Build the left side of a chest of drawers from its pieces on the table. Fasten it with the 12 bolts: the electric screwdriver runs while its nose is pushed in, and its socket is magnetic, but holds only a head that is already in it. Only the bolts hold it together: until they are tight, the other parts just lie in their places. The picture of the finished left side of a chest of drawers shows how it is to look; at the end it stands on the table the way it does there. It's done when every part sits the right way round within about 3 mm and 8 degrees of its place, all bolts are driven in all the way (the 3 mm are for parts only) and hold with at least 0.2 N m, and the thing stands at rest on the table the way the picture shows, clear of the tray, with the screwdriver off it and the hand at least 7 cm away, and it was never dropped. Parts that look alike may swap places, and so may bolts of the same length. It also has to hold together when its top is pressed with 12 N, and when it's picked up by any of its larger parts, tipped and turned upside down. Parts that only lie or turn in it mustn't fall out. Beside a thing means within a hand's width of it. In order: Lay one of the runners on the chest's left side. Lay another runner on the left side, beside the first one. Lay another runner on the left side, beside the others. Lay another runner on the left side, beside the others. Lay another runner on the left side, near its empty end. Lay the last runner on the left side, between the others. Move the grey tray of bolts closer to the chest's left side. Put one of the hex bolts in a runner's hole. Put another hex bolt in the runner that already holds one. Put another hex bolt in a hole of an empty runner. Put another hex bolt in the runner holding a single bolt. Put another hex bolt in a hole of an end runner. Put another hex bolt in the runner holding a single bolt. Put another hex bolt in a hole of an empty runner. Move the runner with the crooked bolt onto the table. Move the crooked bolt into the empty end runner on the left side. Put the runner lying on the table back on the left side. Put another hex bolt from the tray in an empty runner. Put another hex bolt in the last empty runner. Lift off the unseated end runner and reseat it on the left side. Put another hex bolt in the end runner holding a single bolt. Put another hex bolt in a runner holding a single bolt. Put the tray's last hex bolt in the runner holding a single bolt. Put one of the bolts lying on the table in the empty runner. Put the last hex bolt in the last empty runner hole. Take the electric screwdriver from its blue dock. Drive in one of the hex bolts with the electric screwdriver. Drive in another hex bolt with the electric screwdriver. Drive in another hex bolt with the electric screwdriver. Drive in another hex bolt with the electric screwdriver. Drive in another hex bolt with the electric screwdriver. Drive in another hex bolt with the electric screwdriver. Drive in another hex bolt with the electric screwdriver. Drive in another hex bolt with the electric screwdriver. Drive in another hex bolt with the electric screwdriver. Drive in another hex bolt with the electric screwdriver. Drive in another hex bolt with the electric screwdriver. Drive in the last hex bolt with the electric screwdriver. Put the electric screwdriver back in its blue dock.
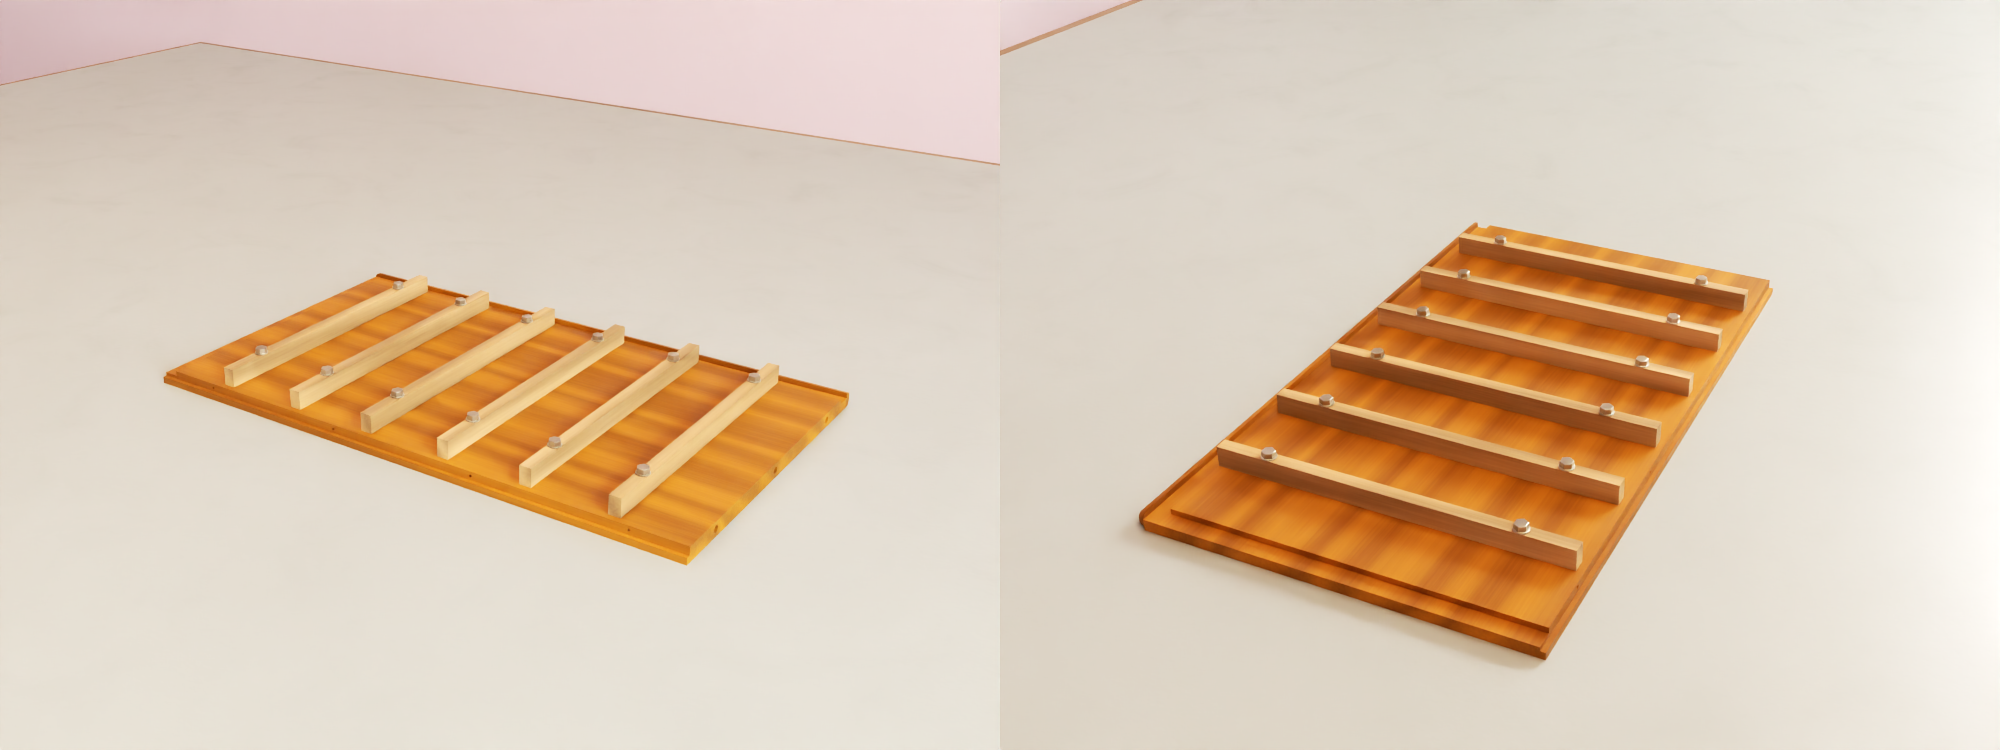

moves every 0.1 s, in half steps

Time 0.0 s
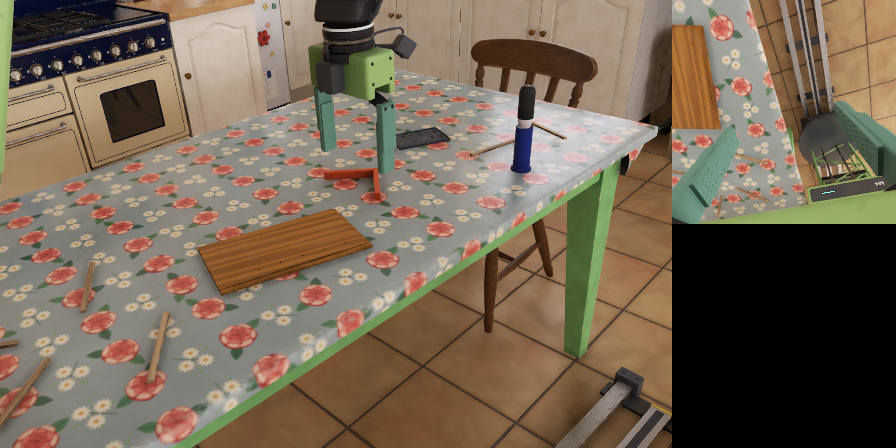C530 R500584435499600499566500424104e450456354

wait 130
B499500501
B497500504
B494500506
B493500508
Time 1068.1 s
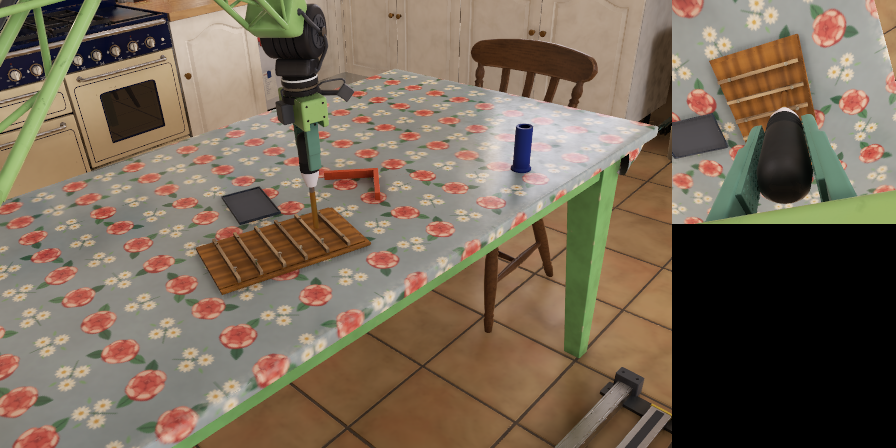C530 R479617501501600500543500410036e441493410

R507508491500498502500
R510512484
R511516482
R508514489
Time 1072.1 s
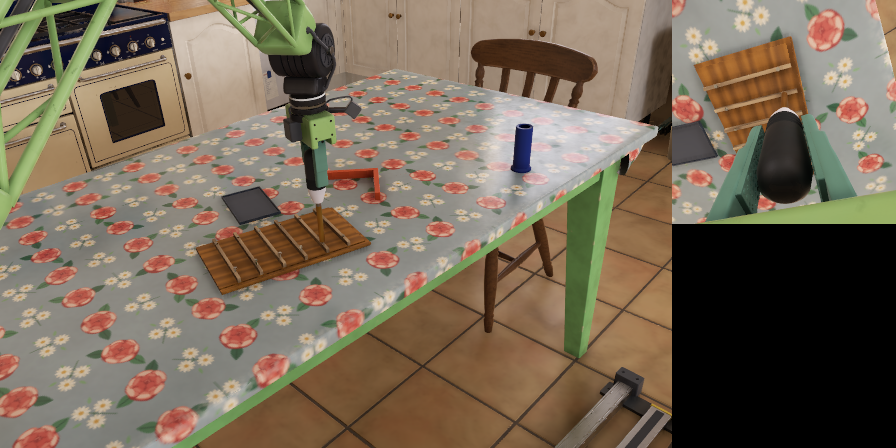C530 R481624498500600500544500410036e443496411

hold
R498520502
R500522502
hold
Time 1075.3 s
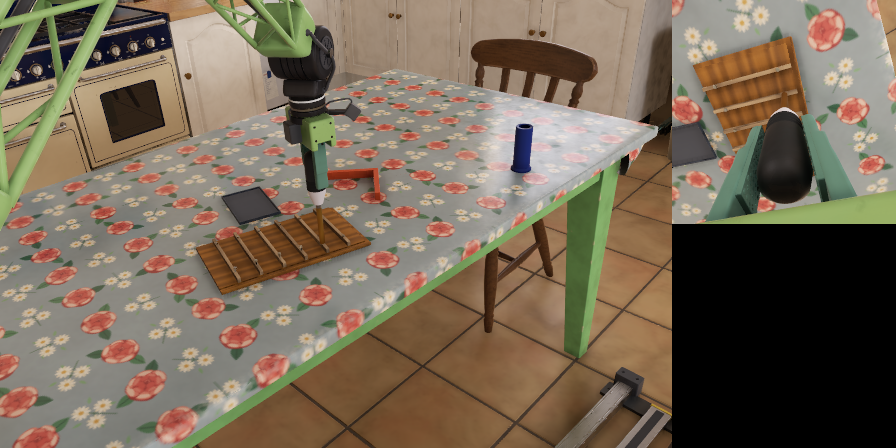C530 R481625498501600500544499410036e443496411

hold
hold
R495522505498500498500
R492518511493500497500
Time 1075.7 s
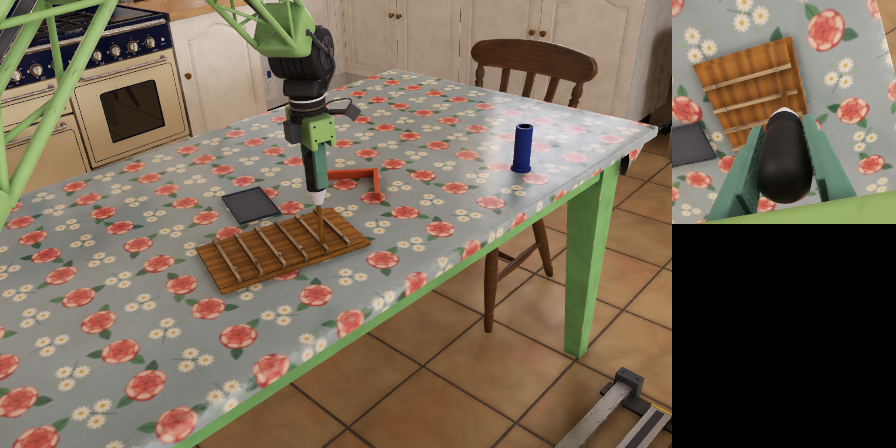C530 R481625498501600499544499410036e443496412

R489516520489500496500
R488514526485500494500
R484514529485500494500
R485514531485500494500
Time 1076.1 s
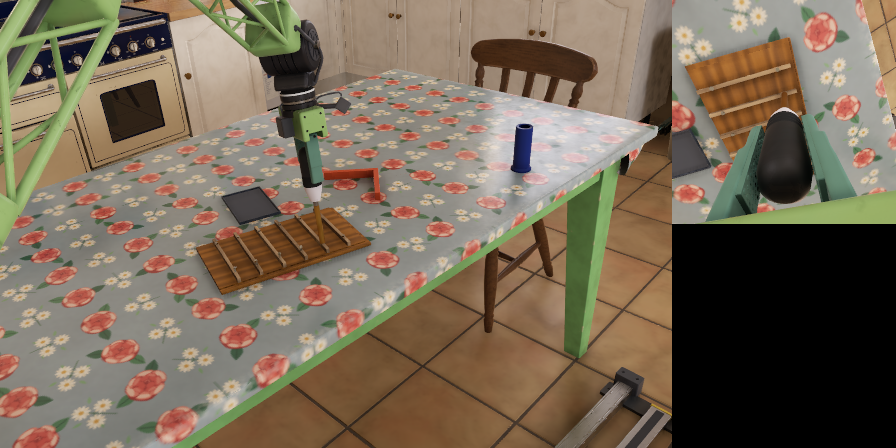C530 R479625502508598484543482411036e439504419

R485512531487500494500
R487514530487500494500
R488514528491500495500
R488516524493498497500
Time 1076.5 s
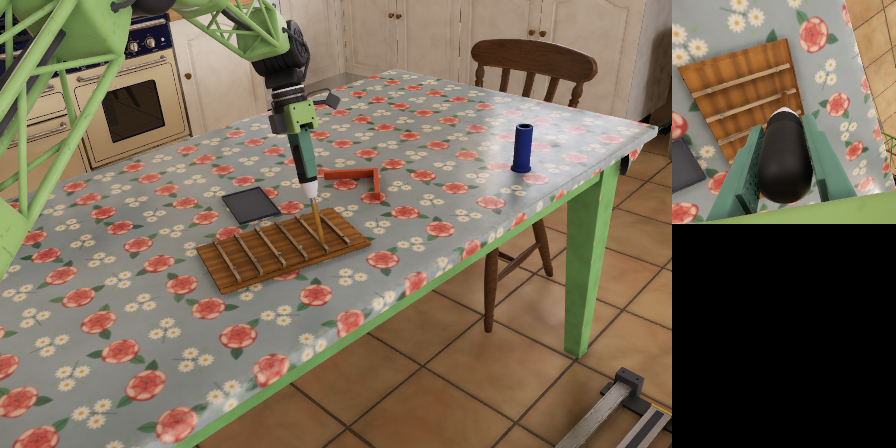C530 R477626507514594470541467415036e435516429

R492508515500498500500
R497502507506500501500
R498494502509500503500
R498486500507500503500
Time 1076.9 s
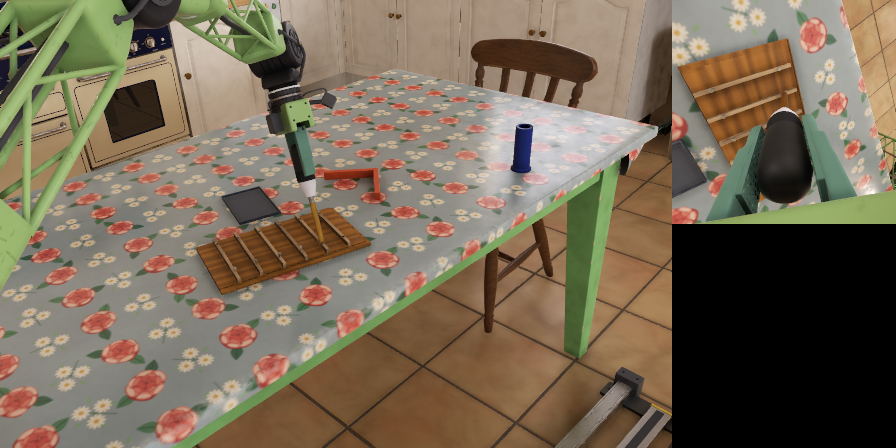C530 R476626509516593467541463416036e434518430

R495474495509500505500
R492466487513500506500
R485466472520500509500
R482470460527500514500
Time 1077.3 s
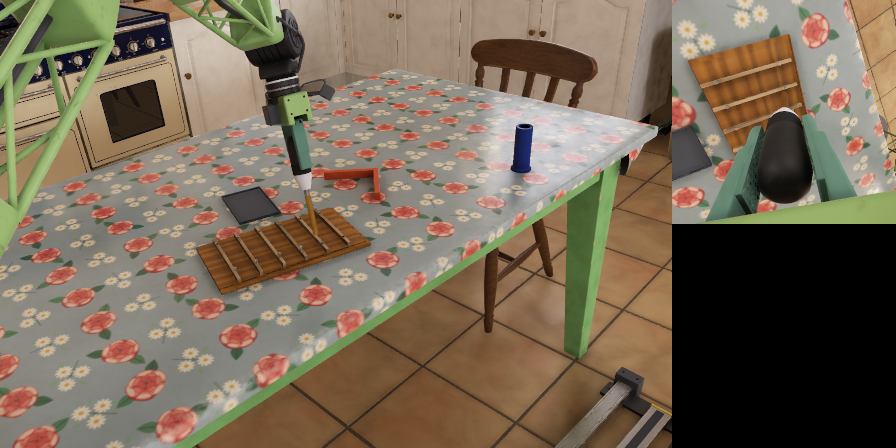C530 R474621506512596476542473413036e434507423

R478474453531500515500
R477482455529500516500
R480490465522500513500
R488494476516500510500
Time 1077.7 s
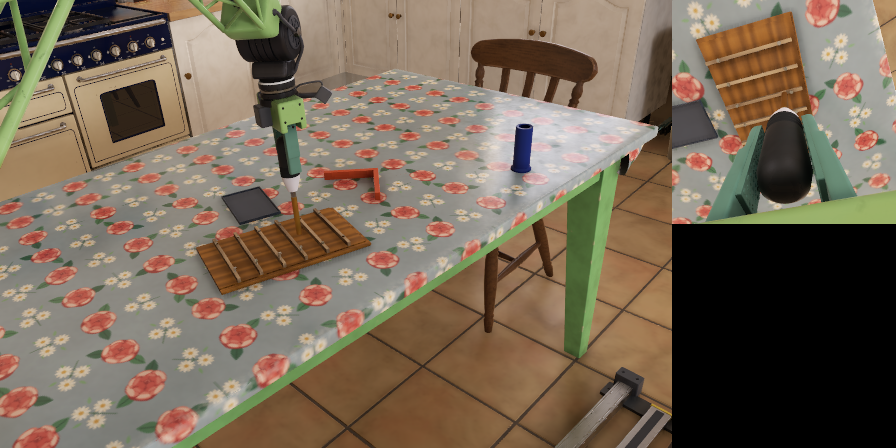C530 R470617497502600497544496410036e435490409

R494496489509500505500
hold
R498498500
hold
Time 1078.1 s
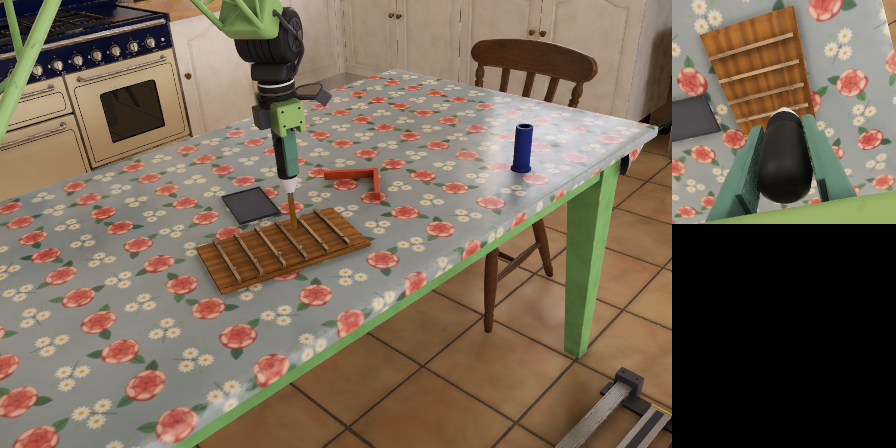C530 R469617496500600501544501410036e435487407

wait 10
R502500498
R503504493
R506510489
R510514484
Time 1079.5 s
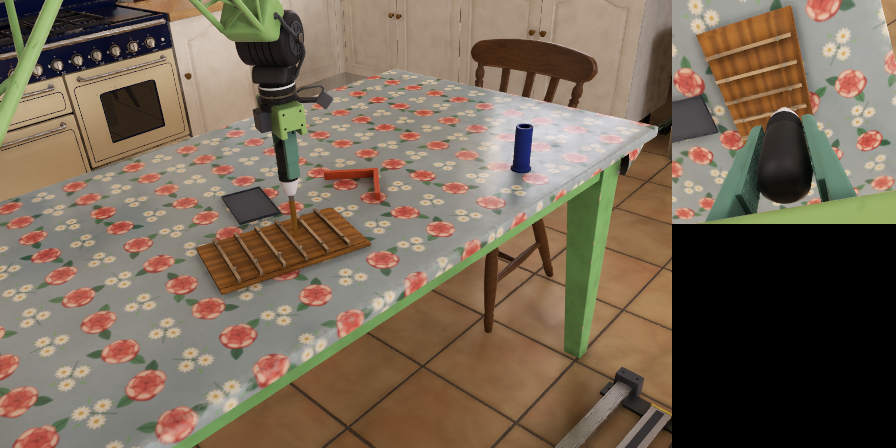C530 R470618494500600501544500410036e436487407

R512516486
R509514491
R503512495
R500508498
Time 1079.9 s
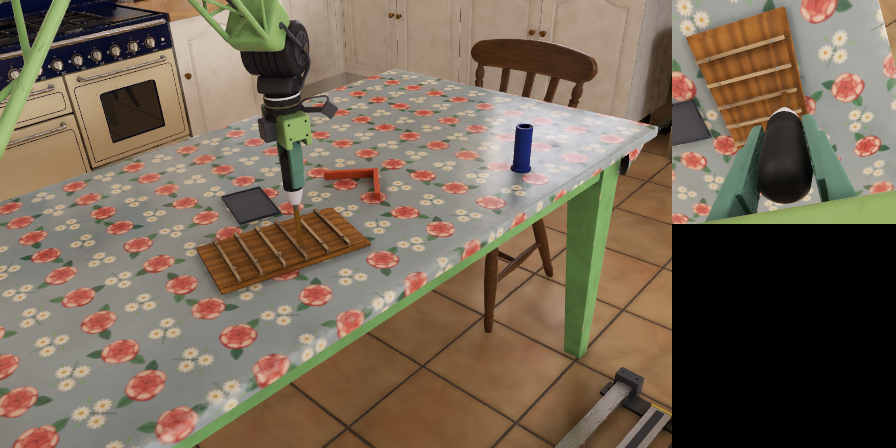C530 R471622492500600501544500410036e437488407

R500506500
R500504500
R500508502
R500512502
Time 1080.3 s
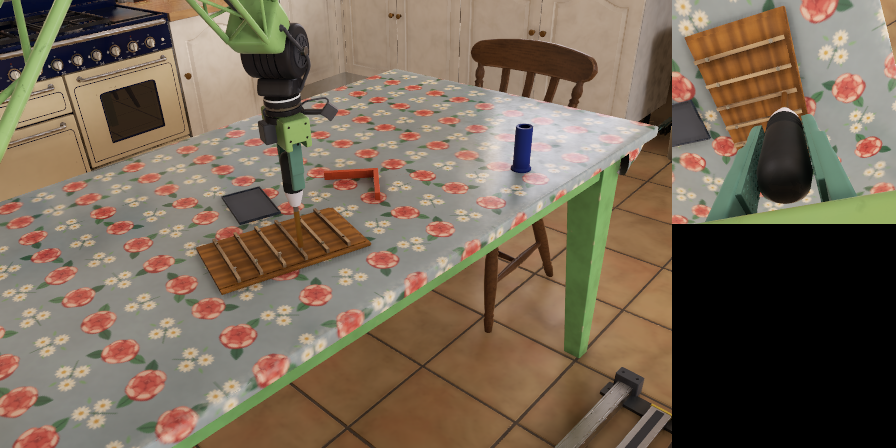C530 R471623492500600501544501410036e437489407

R500512500
R500510500
R500512500
hold
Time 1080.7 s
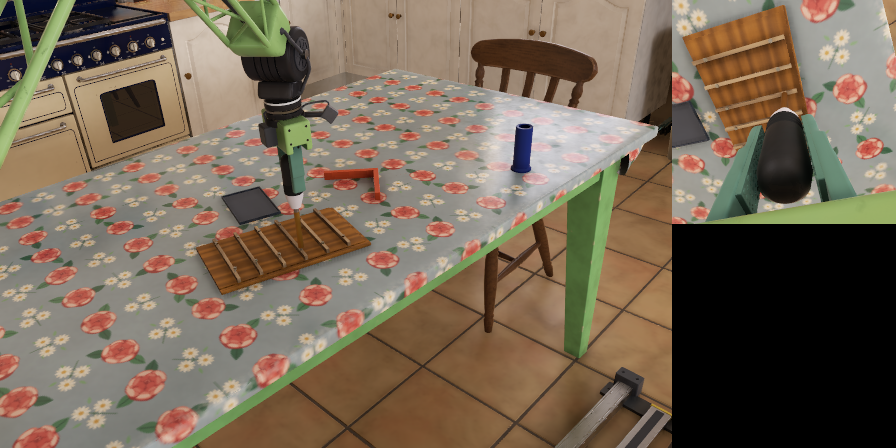C530 R471624492500600500544500410036e437489408

hold
hold
hold
hold
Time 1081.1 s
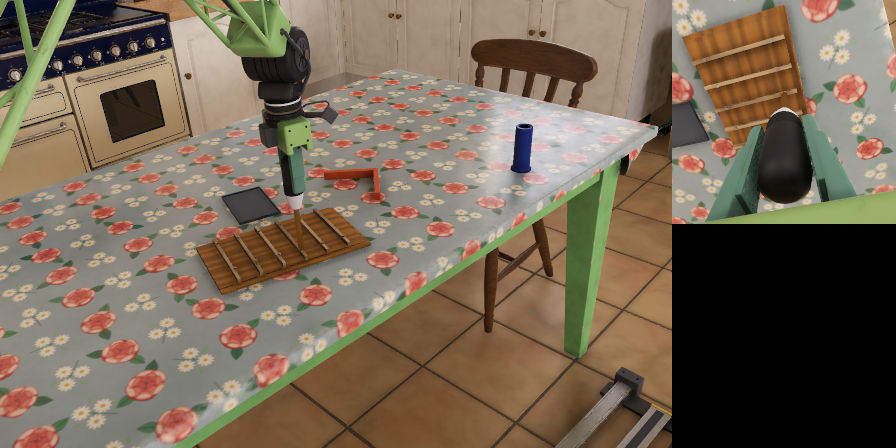C530 R471624492500600500544500410036e438489408

hold
hold
hold
hold
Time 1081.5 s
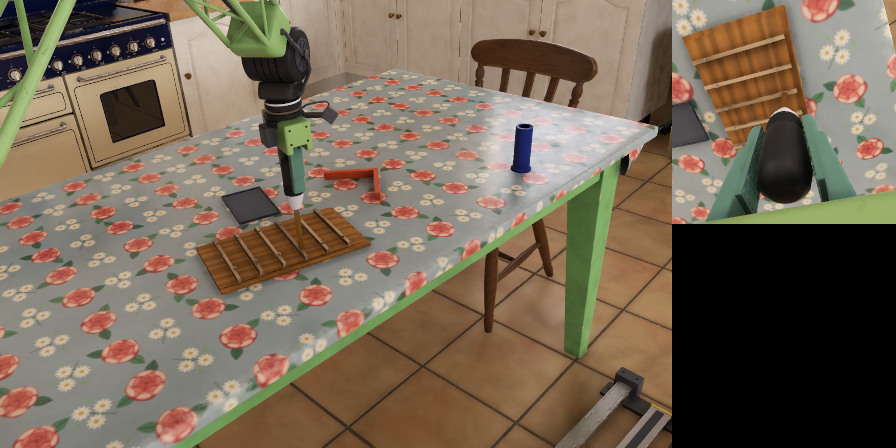C530 R471624492500600500544500410036e438489408

hold
R500508500
hold
hold
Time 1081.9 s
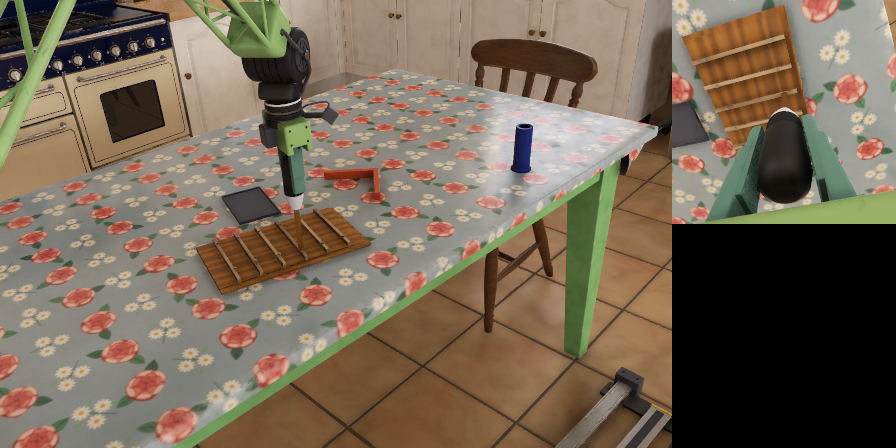C530 R471624492500600501544501410036e438489408

R500508500
R500510500
hold
hold
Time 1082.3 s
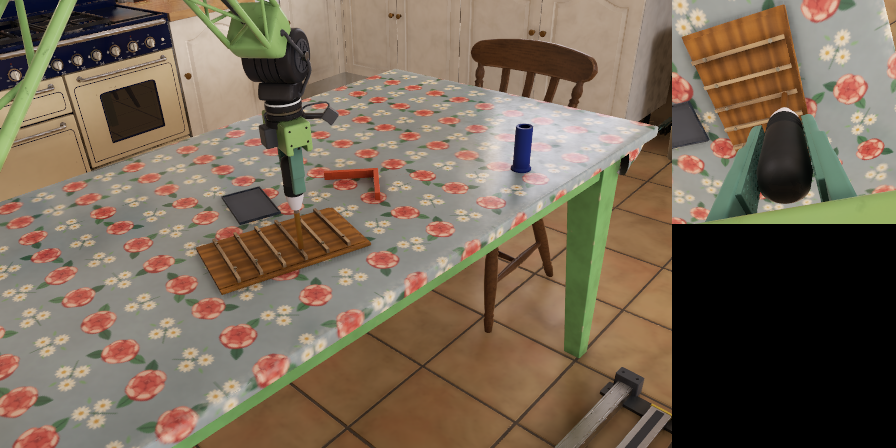C530 R471624492500600501544500410036e438489408

hold
hold
hold
hold
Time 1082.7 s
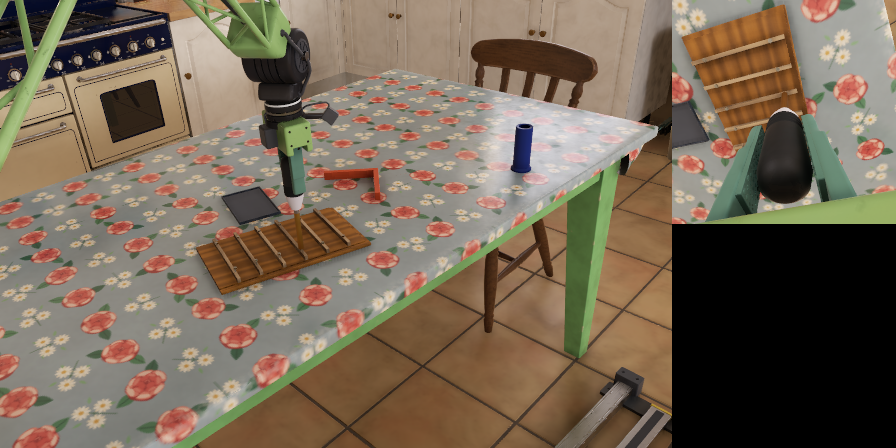C530 R471624492500600501544500410036e438489408

hold
hold
hold
R500510500
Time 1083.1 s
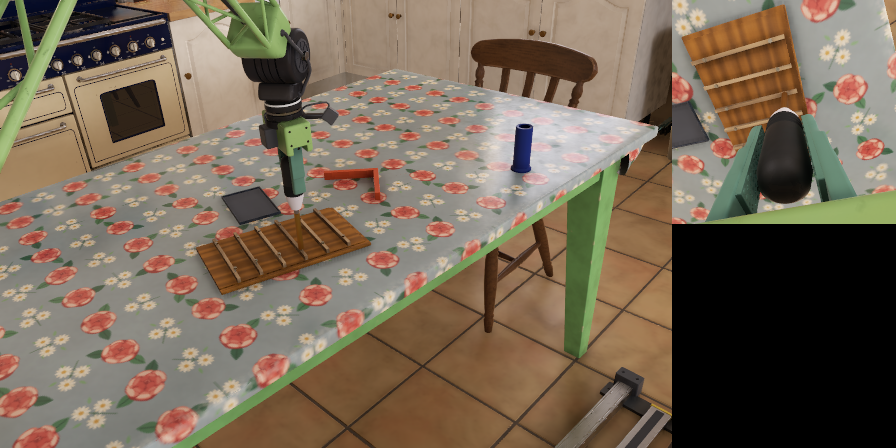C530 R471624492500600501544500410036e438489408

R500514500
R500516500
R500518500
hold
